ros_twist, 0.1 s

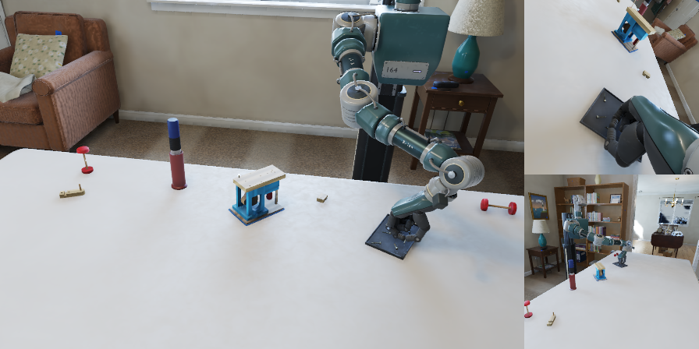R 611 3 10, 12 12 -99, -42 -89 -16, 0, tips 18 40 106, 19 53 108, 7 43 71, -10 41 63, -21 39 57. Base. Camera 1442 -235 662, -85 -12 -51, -15 99 1

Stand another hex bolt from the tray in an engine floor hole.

twist: {linear: {x: -0.003, y: -0.015, z: 0.048}, angular: {x: 0.03, y: 0.04, z: 0.13}}
gripper: {position: 0.000}
thumb: {thumb_x: 0.000, thumb_y: 0.000, thumb_z: 0.000}
index: {index_x: 0.000, index_y: 0.000, index_z: 0.000}
middle: {middle_x: 0.000, middle_y: 0.000, middle_z: 0.000}
ring: {ring_x: 0.000, ring_y: 0.000, ring_z: 0.000}
little: {little_x: 0.000, little_y: 0.000, little_z: 0.000}
cmd_vel: {linear: {x: 0.000, y: 0.000}, angular: {z: 0.00}}
